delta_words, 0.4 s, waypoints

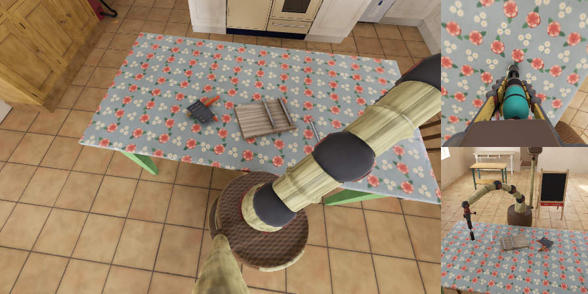R 758 661 496, 1 100 0, 22 0 -97, 34. Base. Camera 1624, 0 91 40, 100 0 0

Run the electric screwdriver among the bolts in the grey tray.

R right 2 up 78 away 1 close 34 B500500500
